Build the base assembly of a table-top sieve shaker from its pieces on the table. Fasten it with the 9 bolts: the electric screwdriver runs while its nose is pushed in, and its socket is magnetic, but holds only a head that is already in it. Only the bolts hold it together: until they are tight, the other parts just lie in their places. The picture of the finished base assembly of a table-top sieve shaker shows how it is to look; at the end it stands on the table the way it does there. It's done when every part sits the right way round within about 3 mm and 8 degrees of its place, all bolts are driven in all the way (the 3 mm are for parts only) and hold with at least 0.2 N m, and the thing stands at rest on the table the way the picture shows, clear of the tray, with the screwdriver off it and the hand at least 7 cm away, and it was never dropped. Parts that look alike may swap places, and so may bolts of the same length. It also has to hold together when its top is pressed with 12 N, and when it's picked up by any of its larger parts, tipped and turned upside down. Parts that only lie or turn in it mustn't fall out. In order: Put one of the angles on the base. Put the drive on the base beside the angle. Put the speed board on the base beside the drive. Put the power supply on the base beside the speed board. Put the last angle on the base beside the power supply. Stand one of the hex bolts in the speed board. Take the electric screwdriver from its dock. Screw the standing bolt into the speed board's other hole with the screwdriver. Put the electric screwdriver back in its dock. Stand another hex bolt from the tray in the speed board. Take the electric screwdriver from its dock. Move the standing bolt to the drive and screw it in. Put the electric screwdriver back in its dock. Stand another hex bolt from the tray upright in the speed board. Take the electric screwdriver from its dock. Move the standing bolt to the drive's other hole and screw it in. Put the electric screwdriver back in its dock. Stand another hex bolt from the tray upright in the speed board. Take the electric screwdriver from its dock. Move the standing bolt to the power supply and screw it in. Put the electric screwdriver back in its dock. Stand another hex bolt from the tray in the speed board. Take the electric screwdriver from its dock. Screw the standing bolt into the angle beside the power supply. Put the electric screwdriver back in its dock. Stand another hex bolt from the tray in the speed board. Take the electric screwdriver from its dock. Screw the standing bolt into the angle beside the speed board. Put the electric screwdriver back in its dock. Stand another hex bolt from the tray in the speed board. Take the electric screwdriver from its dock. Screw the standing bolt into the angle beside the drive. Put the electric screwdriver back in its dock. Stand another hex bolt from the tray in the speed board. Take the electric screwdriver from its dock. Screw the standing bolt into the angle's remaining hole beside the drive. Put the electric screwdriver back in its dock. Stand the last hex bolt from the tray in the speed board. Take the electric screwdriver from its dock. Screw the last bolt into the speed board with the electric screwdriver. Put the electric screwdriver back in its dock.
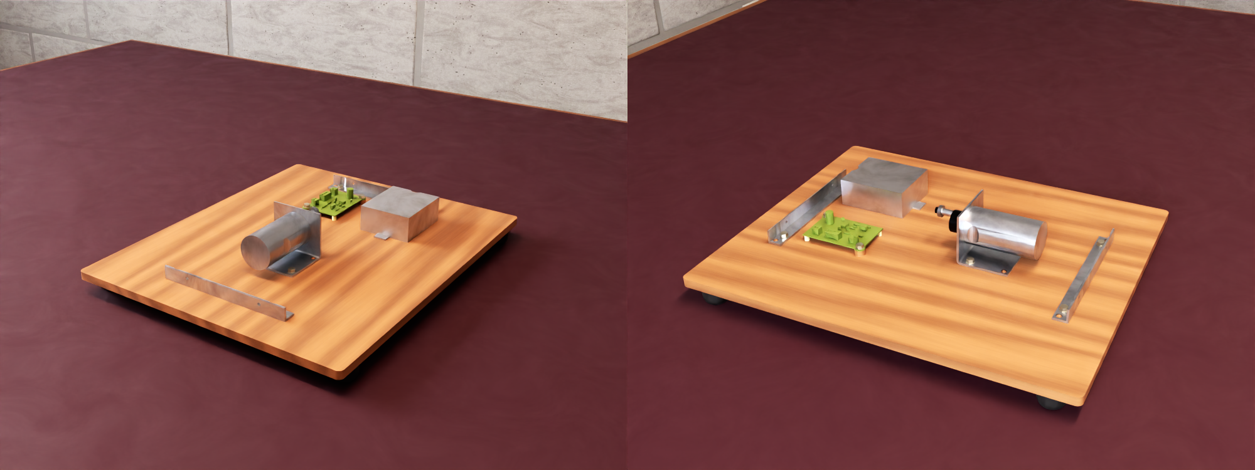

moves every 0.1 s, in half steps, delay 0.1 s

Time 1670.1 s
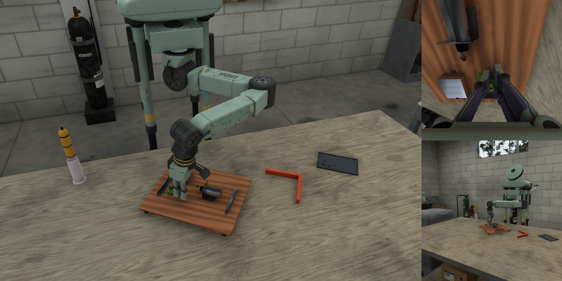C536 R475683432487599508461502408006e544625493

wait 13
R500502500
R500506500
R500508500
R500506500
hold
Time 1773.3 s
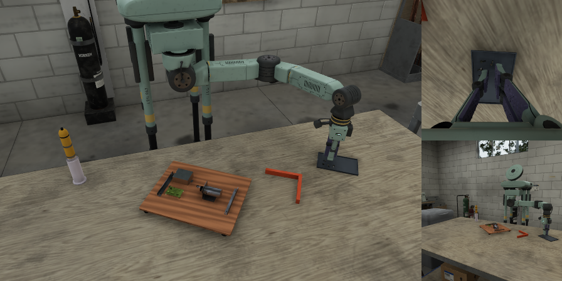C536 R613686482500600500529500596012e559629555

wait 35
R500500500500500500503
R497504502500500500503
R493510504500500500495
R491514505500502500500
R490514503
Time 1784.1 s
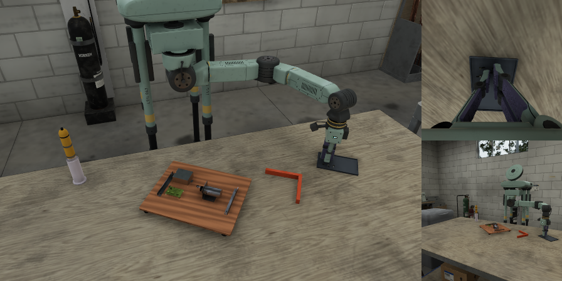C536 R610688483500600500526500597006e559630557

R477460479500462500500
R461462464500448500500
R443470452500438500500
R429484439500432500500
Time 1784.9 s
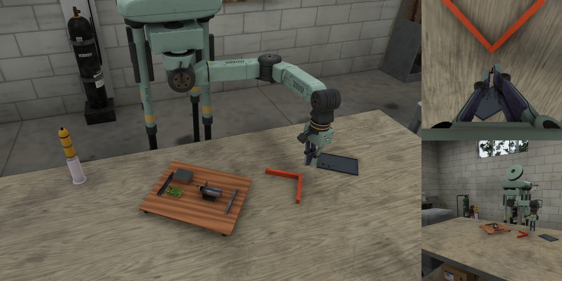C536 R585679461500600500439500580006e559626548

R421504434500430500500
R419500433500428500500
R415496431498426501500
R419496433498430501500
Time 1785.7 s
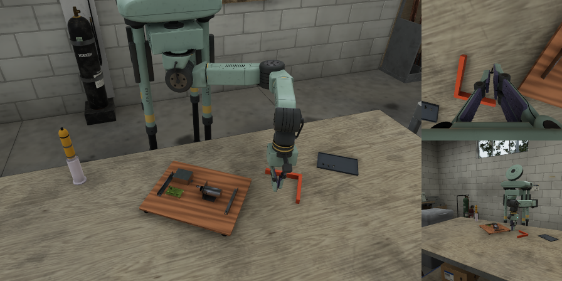C536 R549679433500600500401500485006e557623523

R419500438498428501500
R420502435498426501500
R420502433500426500500
R419502431500428500500
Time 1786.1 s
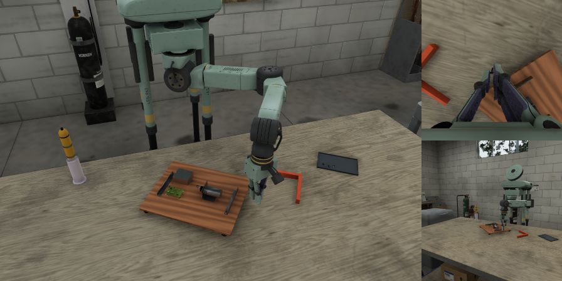C536 R529679417500600501428501431006e551622507

R415500431498430501500
R417502434498432501500
R424506439500438500500
R435508450499448498500
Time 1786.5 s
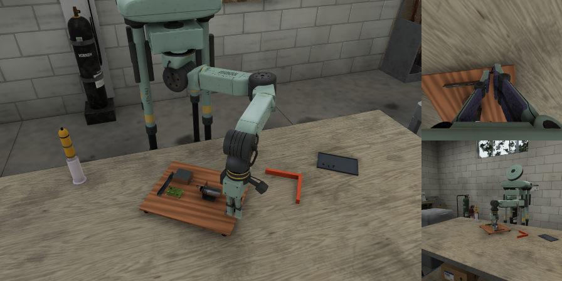C536 R513680405500600501464501407006e542621491

R451508461497462499500
R470510476498476501500
R482512485
R492510493500498500500
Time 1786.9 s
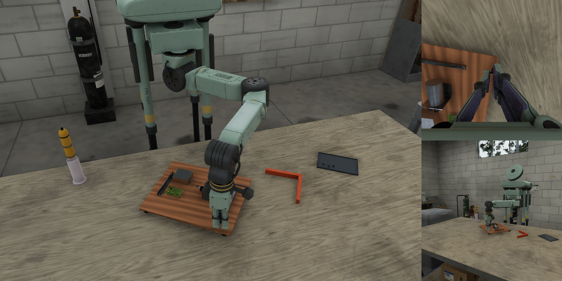C536 R506682399500600501483500402006e536622484

hold
hold
R502500499498500501500
hold
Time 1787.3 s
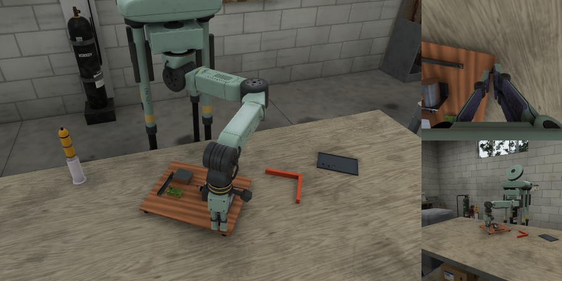C536 R505683399500600500483500401006e536622484

R500500500
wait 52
R500504500
R497512499502498499500
R497516499
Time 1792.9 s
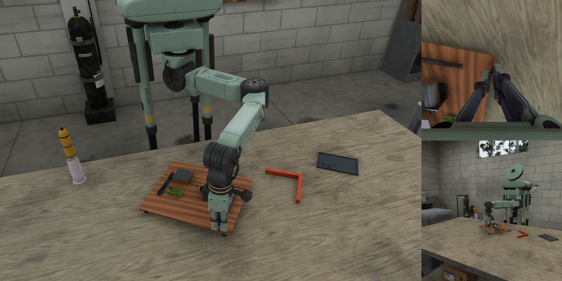C536 R505683399500600500483500401006e536623484

R499514498
R501508497
R499506498
R499506498
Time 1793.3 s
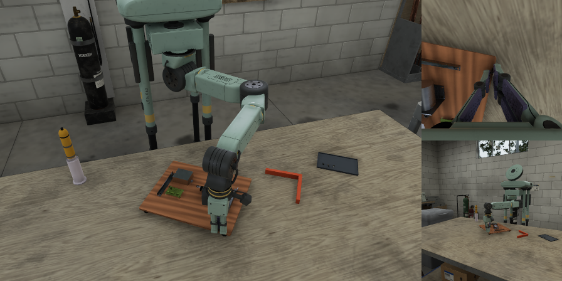C536 R505686398500600501484501401006e536624483

R500506500
hold
R498502501500500500508
hold
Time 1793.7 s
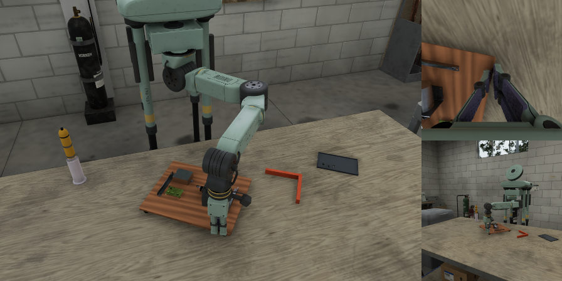C536 R505686398500600501484501401006e536624483

hold
R500504500
hold
R500502500500506500500
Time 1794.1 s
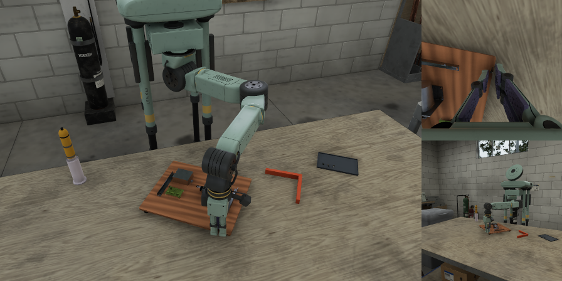C536 R505686398500600500484500401014e536624483

R502500499500516500500
R502498499500524500500
R501498497498526501500
R501498497498518497500
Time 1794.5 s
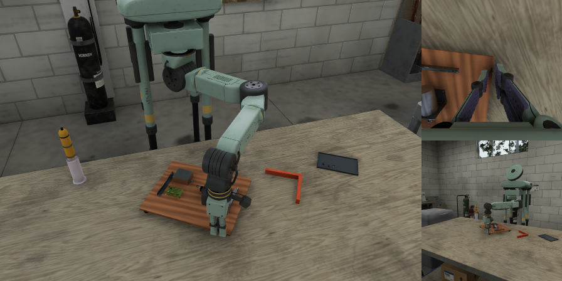C536 R505686398500600500471500404014e536624483

R506498499497508490500
R506498499494502485500e501494502
R507498501493500479500
R505498502490500471500
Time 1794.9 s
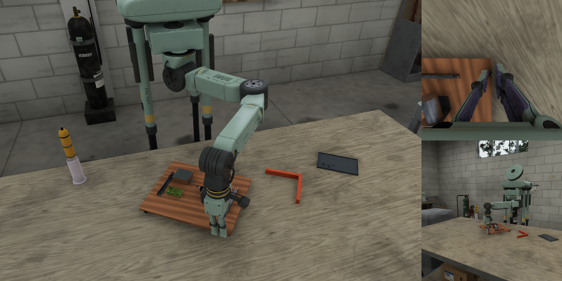C536 R506686398510599496465500406014e536622483

R504498500487500466500
R502498499487500466500
R503500501488500463500
R501498502488500463500
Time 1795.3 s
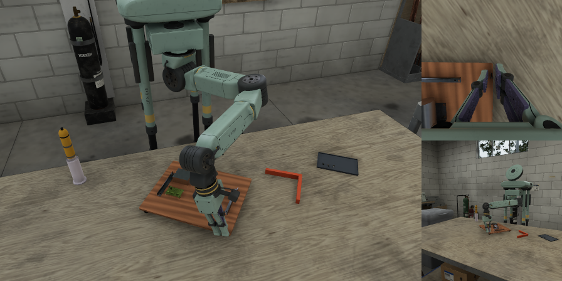C536 R507685398532594488465500406014e533616482

R497498502486500464500
R494498501486500464500
R494500501488500463500
R494502501488500463500
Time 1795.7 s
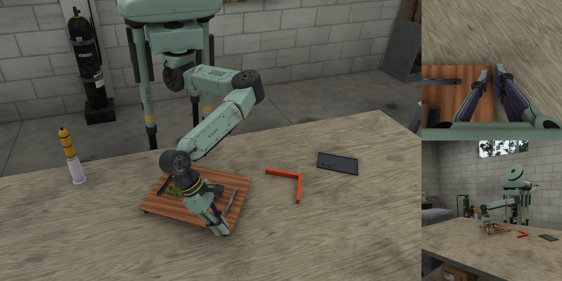C536 R506685398559577478465500406014e527613477

R494504501488500463500
R494504501488500463500
R494502501486500464500
R494504501487500466500
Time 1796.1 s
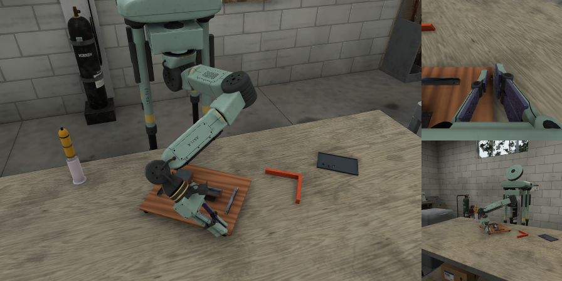C536 R505686398576559472465500406014e519613470

R494504501490500471500
R497502502492500477500
R497502502495500482500
R498502501497500490500
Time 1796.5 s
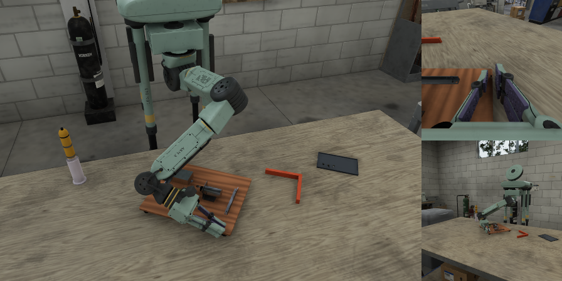C536 R504686399586539468465500406014e512616466

hold
hold
hold
hold
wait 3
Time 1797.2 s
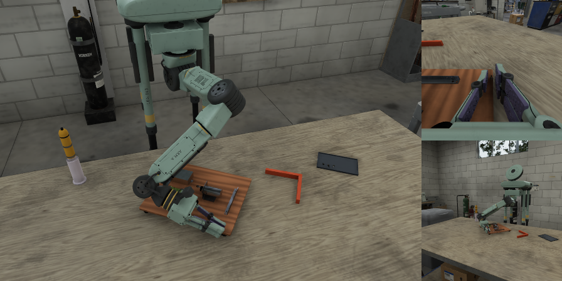C536 R504687399587538468465500406014e512616466

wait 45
R500502500502500499500
hold
hold
R500500500500500500486
hold
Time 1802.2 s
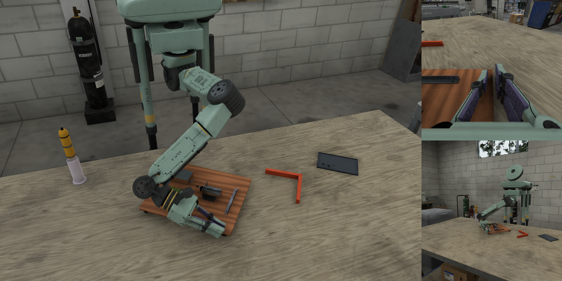C536 R504687399587537468465501406010e512616465

hold
hold
hold
hold
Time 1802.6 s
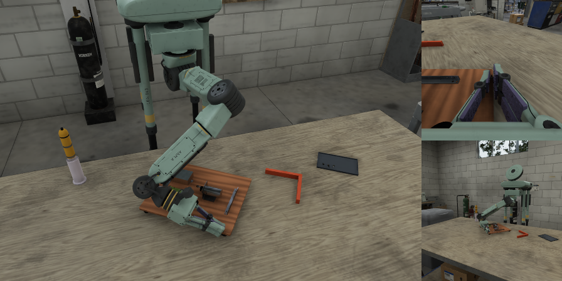C536 R504687399587537468465501406006e512616465

hold
hold
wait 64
R500498500
R500496500
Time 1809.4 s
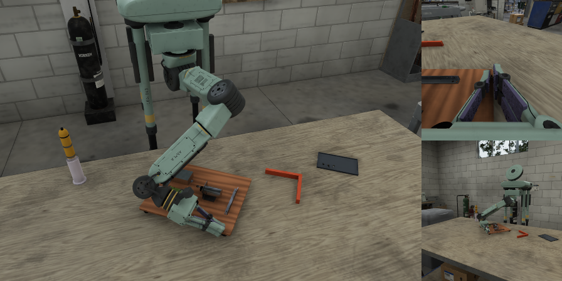C536 R504687399587537468465501406006e512616465

R500492500
R498486501
R498480501501500502500
R497474502501500506500
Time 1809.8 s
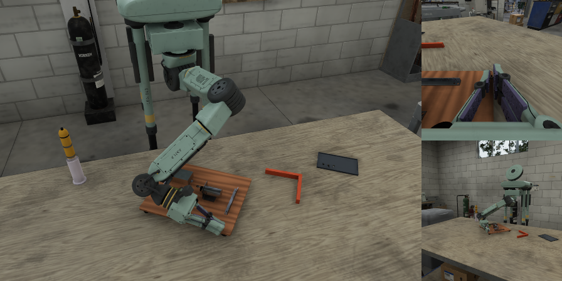C536 R504684399587538468465501406006e512614466

R496468505505500513500
R492458509509500525500
R486458515514500536500
R475462525517502550500
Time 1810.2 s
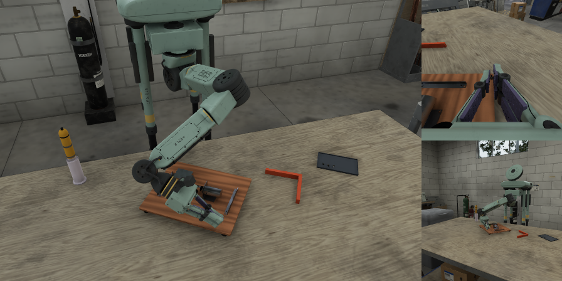C536 R502676401578555471465501406006e518607472

R466472538521502557500
R455484551521502562500
R447496560523502565500
R444500564525502564500
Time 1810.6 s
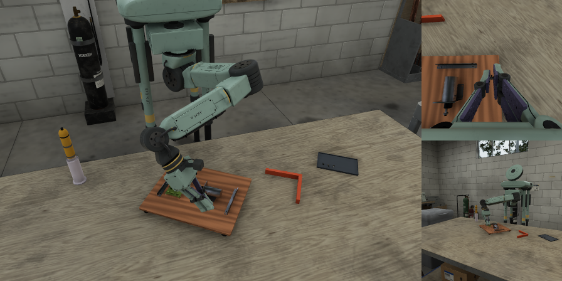C536 R493672411546587481463499407006e531606483

R444502564525502564500
R443506562523502561500
R444512559523502556500
R452522553519502546500
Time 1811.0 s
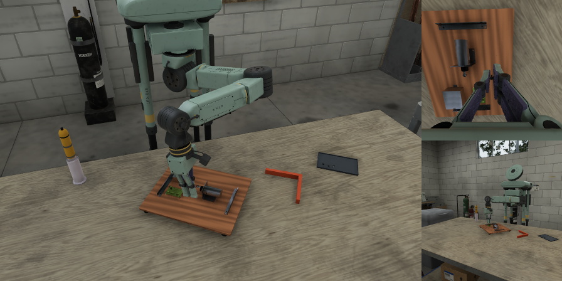C536 R480673426500600498461498408006e542617491

R465530543515502535500
R472536532510502522500
R482534517506500510500
R491528508
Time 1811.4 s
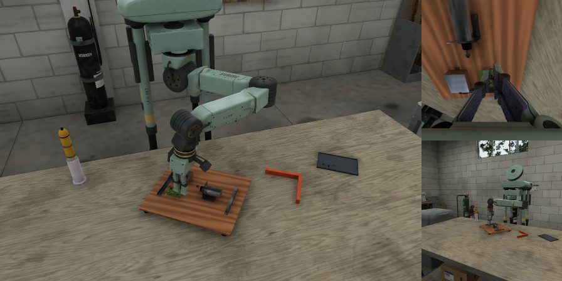C536 R475679432487599505461499408006e545626495

R498518501
hold
hold
hold
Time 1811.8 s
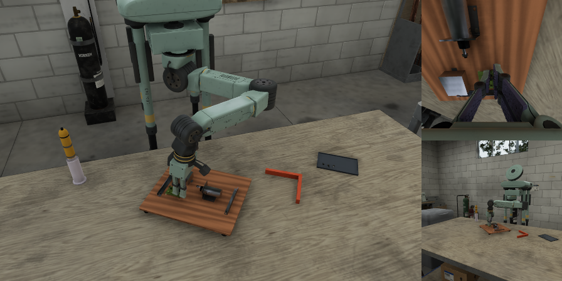C536 R474681432486599505461499408006e545628495

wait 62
R500502500498500501500
R500508500497500502500
R500510500e502516503
R501508497
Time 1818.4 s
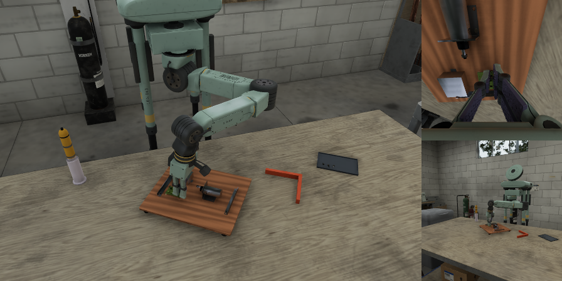C536 R474683432485599503461497408006e546629495

R501504497
hold
hold
R500502500
hold
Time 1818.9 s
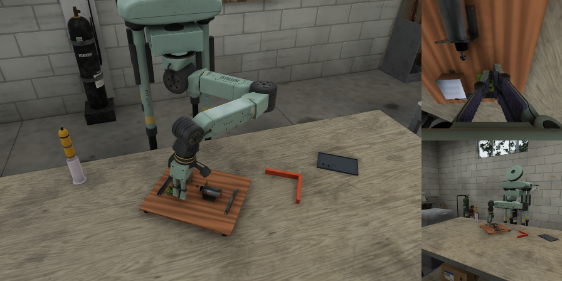C536 R475683432485599504461497408006e545630495

hold
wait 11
R500502500
R500506500
R500508500
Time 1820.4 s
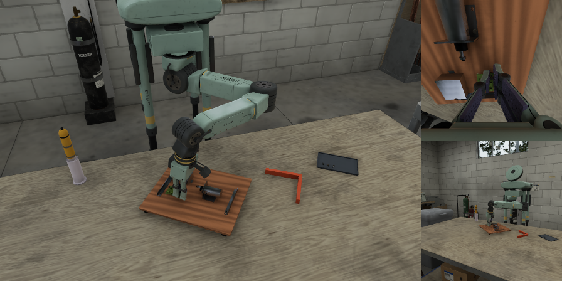C536 R475684432485599504461497408006e545630495

hold
R500502500
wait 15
R498502501
hold
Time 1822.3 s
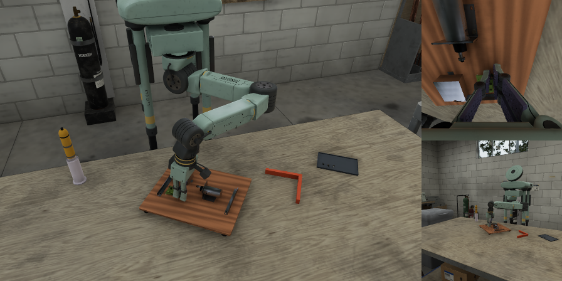C536 R475685432485599504461497408006e545631495

R498504501
R500504500
hold
R501502502
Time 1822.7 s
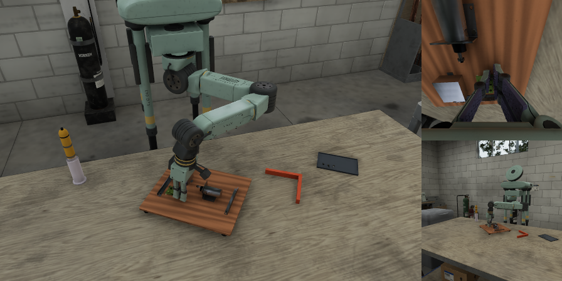C536 R475685432485599503461497408006e545631495

hold
hold
R498502501
hold
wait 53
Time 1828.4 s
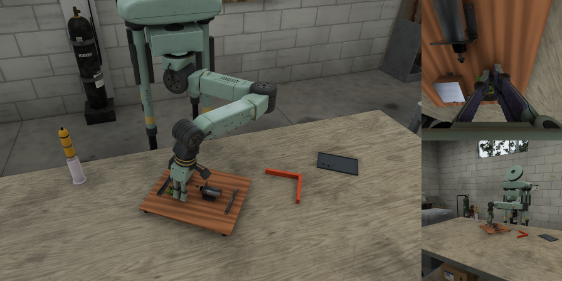C536 R475685432485599503461497408006e546631495

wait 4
R500504500
hold
R500504500500500500514
R500504500500500500505
hold
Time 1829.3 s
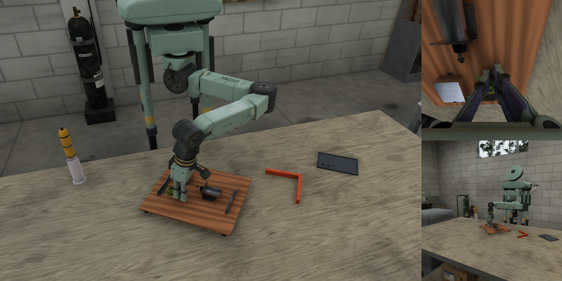C536 R474685432485599503461497408010e545631495

hold
hold
R500502500
R498498501
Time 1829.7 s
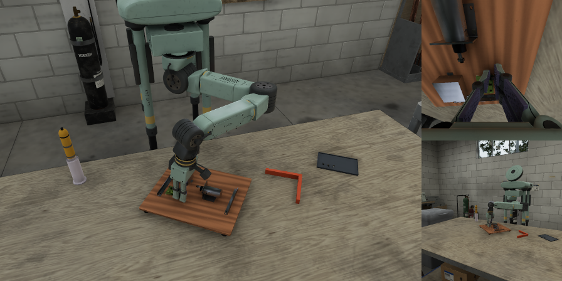C536 R475685432485599504461497408010e546631495

R498492501
R500488500
R502484499
R502482499
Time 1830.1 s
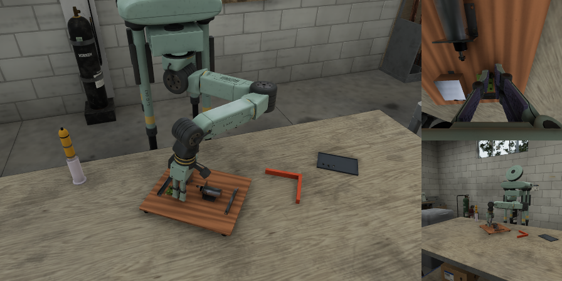C536 R474683432485599503461497408011e545630495

R500486500
R500492500
R500496500
hold
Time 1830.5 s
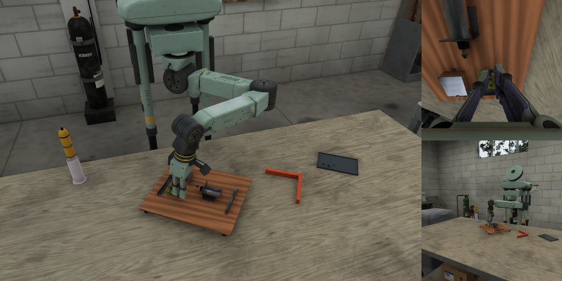C536 R474681432485599503461497408011e545628495

hold
hold
hold
hold
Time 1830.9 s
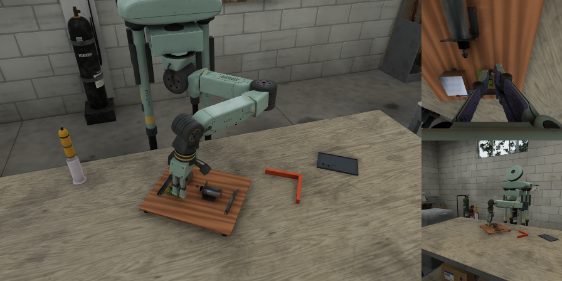C536 R475681432485599503461497408011e545628495

hold
hold
hold
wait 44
R501500497499506498500
